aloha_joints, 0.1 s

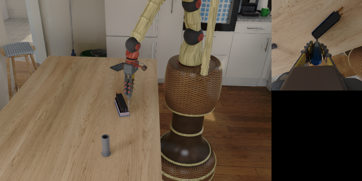R joints -44 15 26 102 -2 34 69, 425 372 169, 6 3 -100, -38 -92 -5, 29. Torso joints 221. Base. Camera 330 1735 944, 4 -87 -49, -100 -5 1
[-0.768, 0.261, 0.446, 1.780, -0.042, 0.586, 1.197, 0.22, 0.221, 0.000, 0.000, 0.000]

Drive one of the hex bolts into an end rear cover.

[-0.765, 0.265, 0.449, 1.780, -0.031, 0.580, 1.185, 0.11, 0.220, 0.000, 0.000, 0.000]
